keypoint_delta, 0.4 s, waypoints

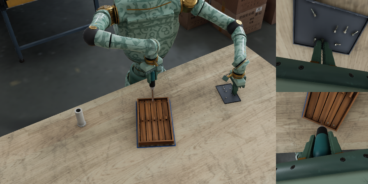R 11 1182 1320, 1 100 0, -80 1 -60, 31. L 478 1359 1384, -1 100 0, -19 0 98, 6. Base. Camera 1374, -4 69 72, 100 5 0

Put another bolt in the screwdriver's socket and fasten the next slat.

R500499500475500481525500519 L501502500499499497497499505
